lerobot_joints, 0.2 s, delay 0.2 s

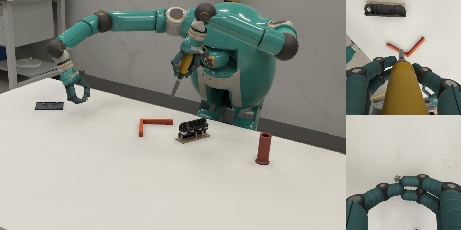R joints 83 81 -68 63 123 -86 4, 522 -421 57, -14 44 -89, 98 -6 -19, 0, tips 0 -7 129, 12 5 131, -12 3 129. L joints 112 45 -55 88 -77 92 42, 511 -7 252, -6 -34 -94, 88 -46 11, 22, tips 0 20 145, 12 -19 146, -12 -19 146. Torso joints 397. Base. Camera 2035 654 772, -84 -38 -38, -43 90 5
{"right_j1.pos": 83.0, "right_j2.pos": 80.8, "right_j3.pos": -68.2, "right_j4.pos": 63.4, "right_j5.pos": 123.2, "right_j6.pos": -85.9, "right_j7.pos": 4.4, "right_grip.pos": 0, "right_thumb_x.pos": 0.0, "right_thumb_y.pos": -7.5, "right_thumb_z.pos": 129.1, "right_index_x.pos": 11.5, "right_index_y.pos": 5.0, "right_index_z.pos": 130.6, "right_middle_x.pos": -11.5, "right_middle_y.pos": 3.2, "right_middle_z.pos": 129.5, "left_j1.pos": 111.8, "left_j2.pos": 44.9, "left_j3.pos": -54.8, "left_j4.pos": 87.5, "left_j5.pos": -76.7, "left_j6.pos": 92.4, "left_j7.pos": 41.8, "left_grip.pos": 17, "left_thumb_x.pos": 0.0, "left_thumb_y.pos": 20.2, "left_thumb_z.pos": 145.4, "left_index_x.pos": 11.5, "left_index_y.pos": -18.6, "left_index_z.pos": 146.3, "left_middle_x.pos": -11.5, "left_middle_y.pos": -19.3, "left_middle_z.pos": 146.3, "t1.pos": 396.9, "forward.pos": 0.0, "left.pos": 0.0, "turn_left.pos": 0.0}

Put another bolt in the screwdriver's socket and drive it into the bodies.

{"right_j1.pos": 78.1, "right_j2.pos": 81.0, "right_j3.pos": -65.4, "right_j4.pos": 74.0, "right_j5.pos": 138.8, "right_j6.pos": -76.8, "right_j7.pos": 17.0, "right_grip.pos": 0, "right_thumb_x.pos": 0.0, "right_thumb_y.pos": -5.6, "right_thumb_z.pos": 127.9, "right_index_x.pos": 11.5, "right_index_y.pos": 3.0, "right_index_z.pos": 129.3, "right_middle_x.pos": -11.5, "right_middle_y.pos": 3.1, "right_middle_z.pos": 129.0, "left_j1.pos": 112.3, "left_j2.pos": 45.0, "left_j3.pos": -54.6, "left_j4.pos": 87.5, "left_j5.pos": -76.5, "left_j6.pos": 92.8, "left_j7.pos": 42.0, "left_grip.pos": 6, "left_thumb_x.pos": 0.0, "left_thumb_y.pos": 1.6, "left_thumb_z.pos": 137.8, "left_index_x.pos": 11.5, "left_index_y.pos": -6.4, "left_index_z.pos": 142.1, "left_middle_x.pos": -11.5, "left_middle_y.pos": -4.4, "left_middle_z.pos": 140.4, "t1.pos": 395.2, "forward.pos": 0.0, "left.pos": 0.0, "turn_left.pos": 0.0}
